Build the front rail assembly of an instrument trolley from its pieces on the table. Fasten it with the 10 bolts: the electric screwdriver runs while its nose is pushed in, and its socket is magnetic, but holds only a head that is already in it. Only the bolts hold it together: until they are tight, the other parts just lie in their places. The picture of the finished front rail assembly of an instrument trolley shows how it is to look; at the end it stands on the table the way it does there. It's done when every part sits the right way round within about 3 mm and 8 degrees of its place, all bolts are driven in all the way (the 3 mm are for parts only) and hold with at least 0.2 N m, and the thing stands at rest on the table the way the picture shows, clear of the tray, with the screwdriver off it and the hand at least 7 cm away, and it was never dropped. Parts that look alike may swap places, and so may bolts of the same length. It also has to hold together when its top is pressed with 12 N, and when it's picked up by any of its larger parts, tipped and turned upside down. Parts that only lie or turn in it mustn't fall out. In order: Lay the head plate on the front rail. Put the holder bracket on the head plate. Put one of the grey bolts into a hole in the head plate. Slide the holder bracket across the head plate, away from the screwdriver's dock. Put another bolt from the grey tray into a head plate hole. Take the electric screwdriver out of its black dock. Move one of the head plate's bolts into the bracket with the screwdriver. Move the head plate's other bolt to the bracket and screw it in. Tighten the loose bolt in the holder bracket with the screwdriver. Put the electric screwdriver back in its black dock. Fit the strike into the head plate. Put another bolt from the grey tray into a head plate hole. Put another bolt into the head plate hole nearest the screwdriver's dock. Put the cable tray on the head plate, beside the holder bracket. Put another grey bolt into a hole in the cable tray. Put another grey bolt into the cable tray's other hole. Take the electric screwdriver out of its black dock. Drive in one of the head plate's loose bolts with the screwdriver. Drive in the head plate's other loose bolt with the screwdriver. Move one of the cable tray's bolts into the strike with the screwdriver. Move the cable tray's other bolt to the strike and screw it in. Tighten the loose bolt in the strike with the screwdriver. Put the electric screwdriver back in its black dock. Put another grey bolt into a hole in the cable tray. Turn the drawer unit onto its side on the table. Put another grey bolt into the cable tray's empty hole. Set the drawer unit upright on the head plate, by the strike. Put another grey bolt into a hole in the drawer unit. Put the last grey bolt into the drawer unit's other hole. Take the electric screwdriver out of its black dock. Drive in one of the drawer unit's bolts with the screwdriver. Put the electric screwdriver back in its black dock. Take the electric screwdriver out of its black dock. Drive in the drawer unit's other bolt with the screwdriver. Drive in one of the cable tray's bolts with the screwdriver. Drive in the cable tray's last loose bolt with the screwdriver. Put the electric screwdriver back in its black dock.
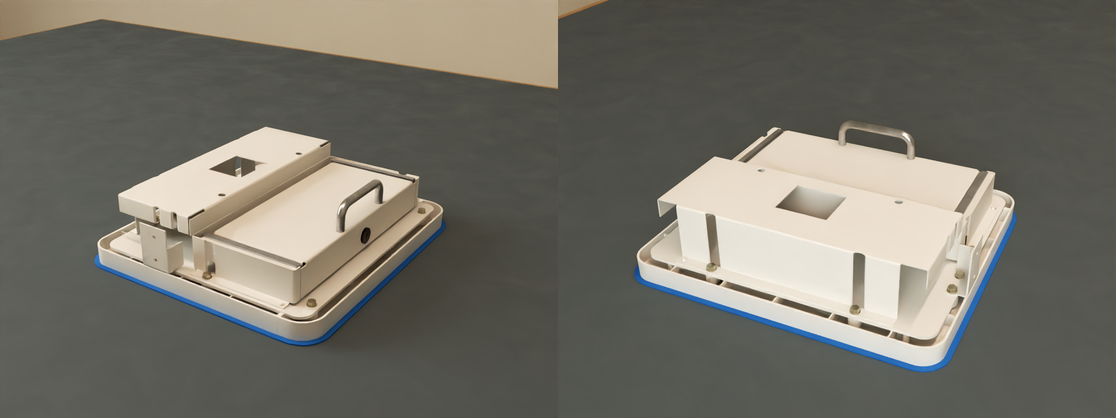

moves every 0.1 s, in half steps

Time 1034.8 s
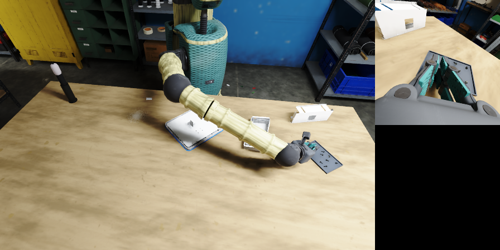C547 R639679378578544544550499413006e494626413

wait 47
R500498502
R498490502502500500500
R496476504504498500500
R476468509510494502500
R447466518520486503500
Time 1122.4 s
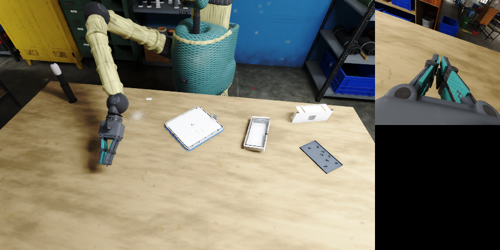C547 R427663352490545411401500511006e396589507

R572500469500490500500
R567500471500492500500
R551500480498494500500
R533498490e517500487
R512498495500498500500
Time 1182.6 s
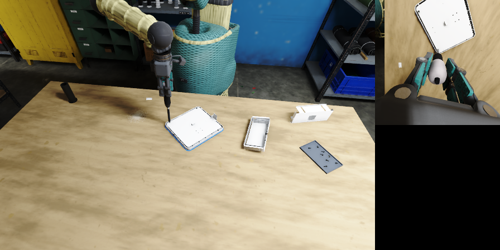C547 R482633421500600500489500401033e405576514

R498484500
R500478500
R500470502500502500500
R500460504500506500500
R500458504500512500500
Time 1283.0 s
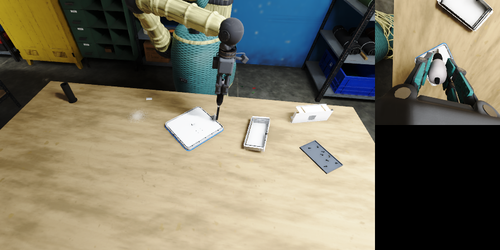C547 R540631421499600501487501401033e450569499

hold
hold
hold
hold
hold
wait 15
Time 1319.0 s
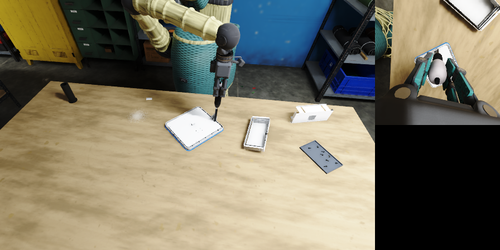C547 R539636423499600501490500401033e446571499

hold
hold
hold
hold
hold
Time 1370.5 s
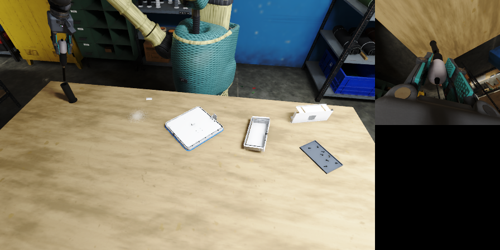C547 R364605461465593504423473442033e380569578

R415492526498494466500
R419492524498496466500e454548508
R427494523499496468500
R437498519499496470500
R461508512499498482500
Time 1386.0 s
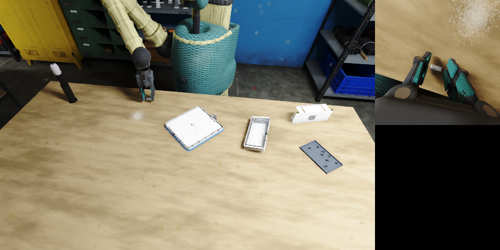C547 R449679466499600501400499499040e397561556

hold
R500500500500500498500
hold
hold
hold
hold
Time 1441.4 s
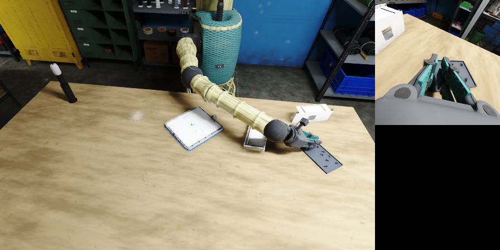C547 R641676384589545510512500401011e510650468

R500504500
R498510498
R498514498500502498500
R498514500
R498512500
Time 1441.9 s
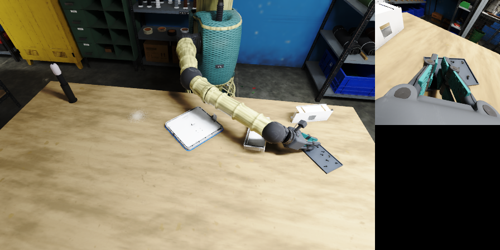C547 R640678383589544510511500401011e509651468

R500510498
R500506498
hold
R500500500500500500494
R500500500500500500489
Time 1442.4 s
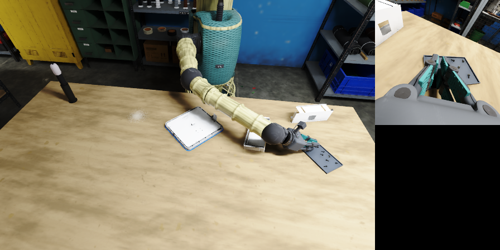C547 R640680383589544510511500401007e509652468

hold
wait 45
R500498500
R500488502500500502500
R496472504
R477456515498498510500
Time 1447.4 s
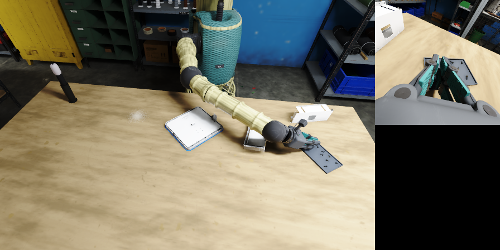C547 R640676384588546510511500401006e508650468

R455446526495498520500
R440438535493496526500e447414516
R436438541493494528500
R430448543491494532500
R424454548490494534500
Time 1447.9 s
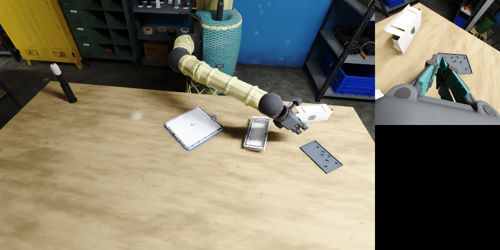C547 R623661394575566508515495401006e494627473

R419468554488494535500
R415482556488492535500
R411490554488492533500e444428541
R410494550487492531500
R409500552487490531500
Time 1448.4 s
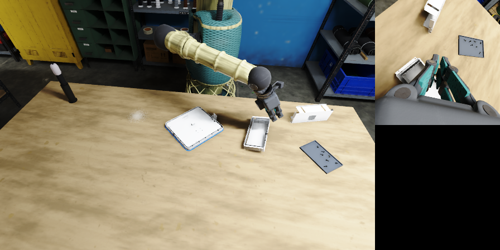C547 R599657408552585501523487404006e478605484

R413502554487490529500
R413500554487490525500e444452547
R411496552487490523500
R410498550489488522500
R412500550489488522500
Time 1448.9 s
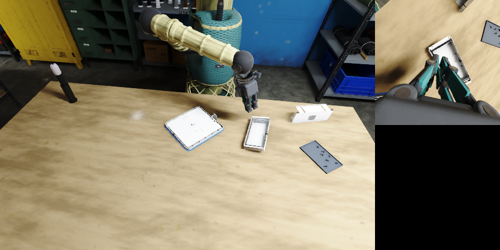C547 R575657422533594494536481408006e462592497

R410504548491488520500e438478547
R410504550491488520500
R410504548493488520500
R412502550497486520500e444490543
R411502552499488522500
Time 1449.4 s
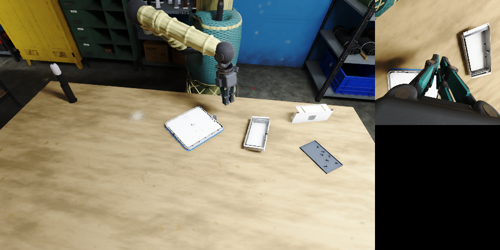C547 R550658436518598489549482415006e444587511

R409504554501490524500
R411510554503490528500e460488540
R414522546503490530500
R420538538503492528500
R430548537505494526500
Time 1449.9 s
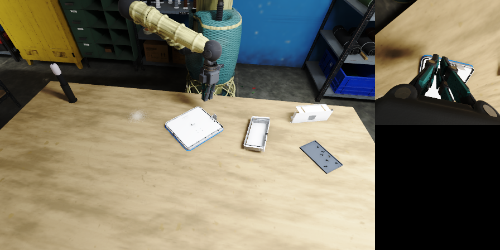C547 R527665448496599491559495419006e434584521

R453552526503496520500e492506504
R477554511
R492546504502498504500
R498532500
R500516500
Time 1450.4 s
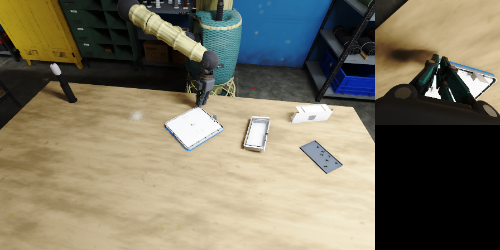C547 R522676451489599492560500420006e432587521

R500506500
hold
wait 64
R500502500
R498506500
R496510498
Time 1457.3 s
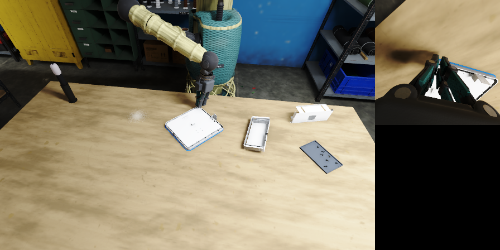C547 R522677451489599492560500420006e432587520

R496510498
R498508498
R500506500
hold
hold
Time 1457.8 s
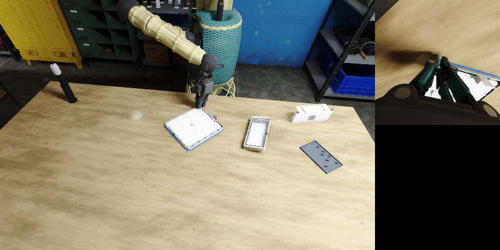C547 R521679450489599492560500420006e432588520

R500500498
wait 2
R500500500
hold
R500500502
hold
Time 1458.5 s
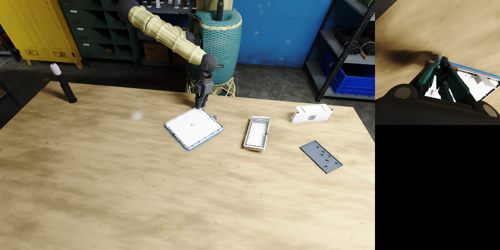C547 R521680450489599492560500420006e432588520

R502500502
R502500500
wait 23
R500500500500500500514
R500500500500500500504
hold
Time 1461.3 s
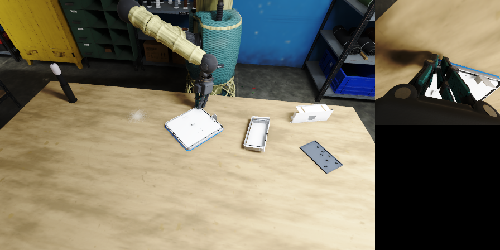C547 R521680450489599492560500420010e432588520

hold
hold
hold
hold
hold
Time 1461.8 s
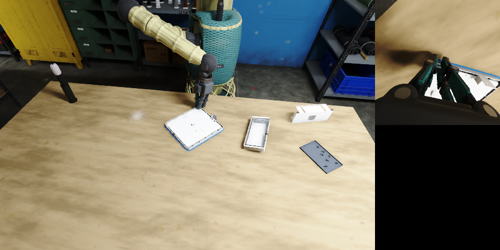C547 R521680450489599492560500420011e432588520

hold
hold
hold
hold
hold
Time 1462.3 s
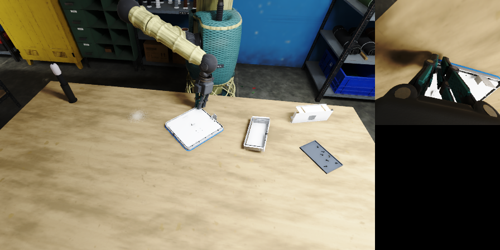C547 R521680450489599492560500420011e432588520

hold
hold
hold
hold
hold
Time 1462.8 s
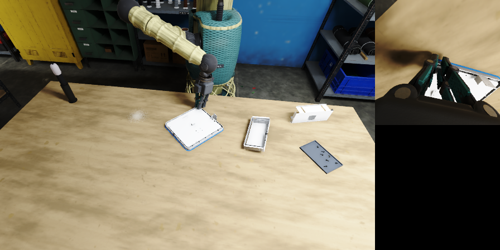C547 R521680450489599492560500420011e432588520

hold
hold
hold
hold
hold
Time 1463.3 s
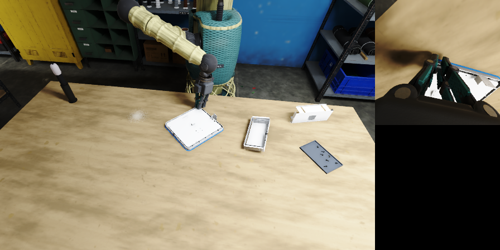C547 R521680450489599492560500420011e432588520

hold
hold
hold
hold
hold
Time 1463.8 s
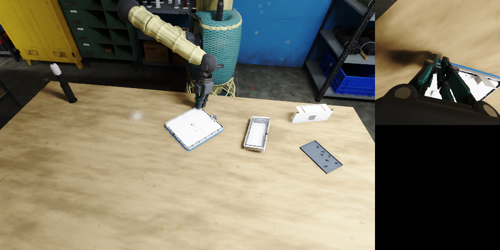C547 R521680450489599492560500420011e432588520

hold
hold
hold
hold
hold
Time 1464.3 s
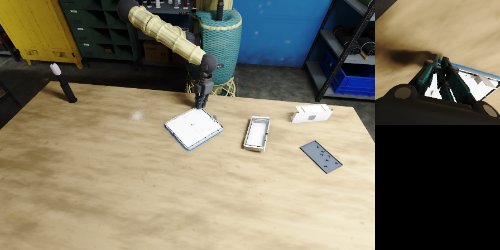C547 R521680450489599492560500420011e432588520

hold
hold
hold
hold
hold
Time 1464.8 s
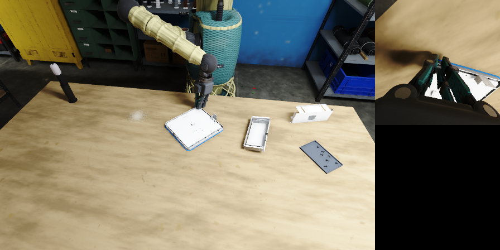C547 R521680450489599492560500420011e432588520

hold
hold
hold
hold
hold
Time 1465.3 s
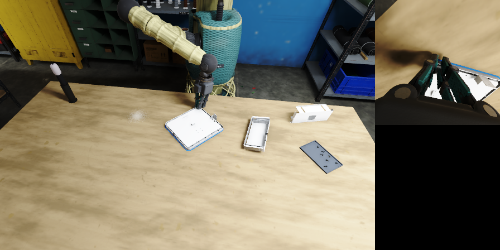C547 R521680450489599492560500420011e432588520

hold
hold
hold
hold
hold
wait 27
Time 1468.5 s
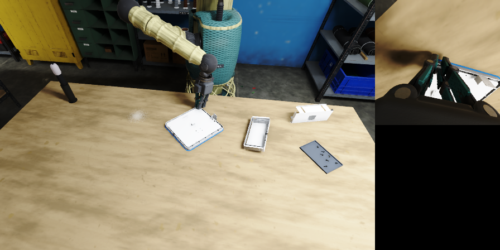C547 R521680450489599492560500420011e432588520

R502496500
R502488500
R504476502e500496504
R508458502
R518446495504502496500
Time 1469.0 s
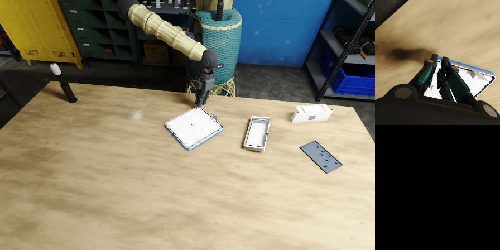C547 R522673450489599492560500420010e432586521

R543446476513504489500
R564454457521506483500e540512452
R573460447527506479500
R573464447527506477500
R573474445525508475500
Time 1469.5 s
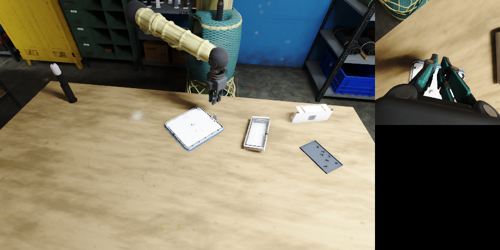C547 R540660438507599514556507418010e443589510

R575486443525510473500
R575494445525510473500
R577496448523510473500e545552438
R581494448521512473500
R581494446521514471500
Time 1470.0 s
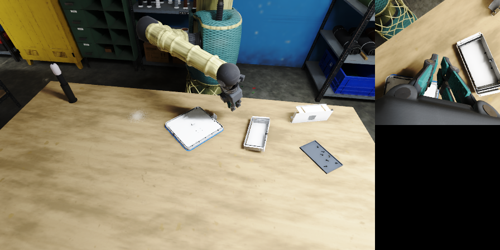C547 R561658424532589533550514415010e458600493

R581494446521514471500
R579496448519516471500
R581498448515518471500
R585498448515520471500
R589500448513522471500e544560464
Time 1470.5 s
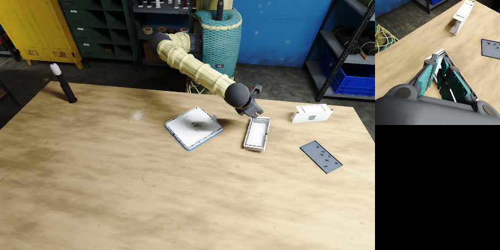C547 R583656409559570540541517410010e472614481

R591502448511522471500
R589500448507524472500
R589498444505528474500
R589500444503530478500
R587502442501532480500
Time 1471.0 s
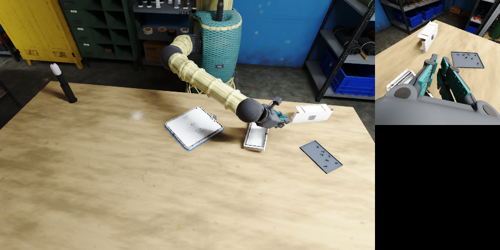C547 R607656395580553527523515404010e485626474

R589500444497534482500
R587502446495534486500
R587506444492536490500
R589512446490538492500
R587518448490538496500
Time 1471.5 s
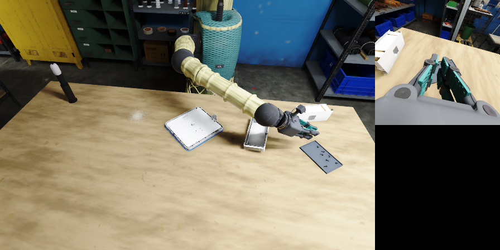C547 R631657380590545498493509401010e498629472

R582530452490538500500
R580546456490538502500
R572558459490536502500
R560560465492532502500
R545556472494526502500
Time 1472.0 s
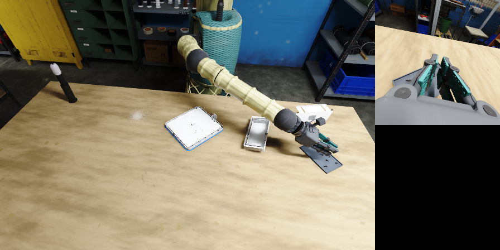C547 R650671369584545469464502407010e517630473

R527546483496516502500
R510534492
R502518498
hold
hold
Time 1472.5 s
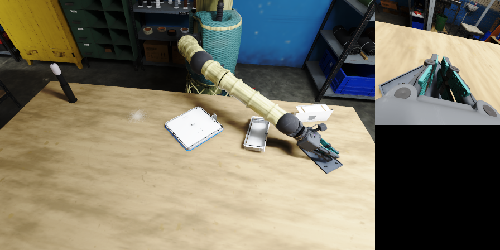C547 R653676368582545464460500408010e521632473

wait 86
R500500500
R500506500
R502510502
R502512502
R502510500
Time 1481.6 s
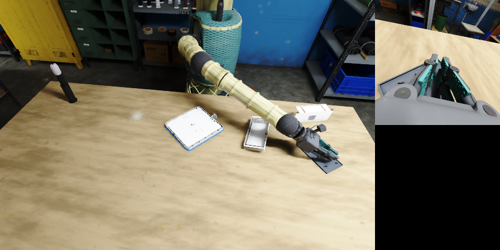C547 R653678368582545464460500408010e521633473

hold
R500502500
R500500502500500500490
hold
R500500500
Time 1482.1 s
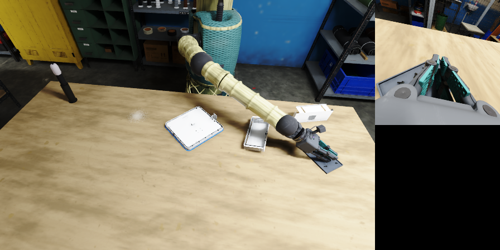C547 R653679368582545464460500408006e521633472

hold
hold
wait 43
R500494500
R498480500
R486466503504502502500
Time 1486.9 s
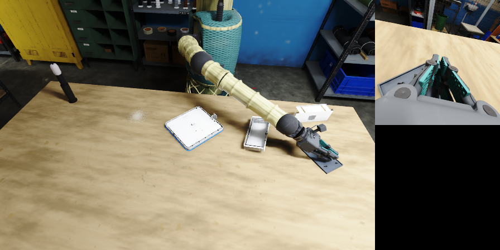C547 R652677368582545464460501409006e521633473

R460456506514506507500
R435454511524508509500
R419456514530512509500
R411466516531514511500e461422526
R407480516531516511500
